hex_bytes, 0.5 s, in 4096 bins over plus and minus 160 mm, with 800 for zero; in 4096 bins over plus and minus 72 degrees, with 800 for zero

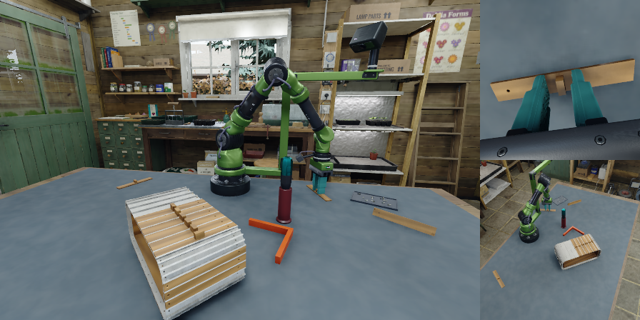R 320 349 838, 0 100 0, -18 0 98, 28. Camera 366, 0 26 97, 100 0 0

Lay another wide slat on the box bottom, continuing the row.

8008007E7800800800FFF
